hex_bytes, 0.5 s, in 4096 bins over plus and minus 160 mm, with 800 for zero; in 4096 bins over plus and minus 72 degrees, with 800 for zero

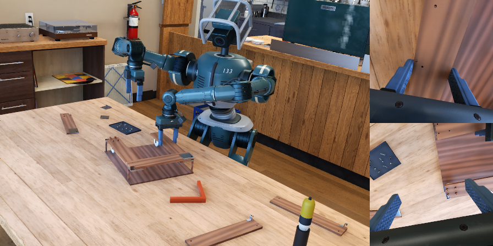R -185 552 1740, 0 100 0, 50 0 -86, 110. L -17 732 1652, 0 100 0, -88 0 -48, 60. Base. Camera 803, 3 36 93, 100 -8 0

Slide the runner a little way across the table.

80080080080080080000079D6588108008008008C0800800800
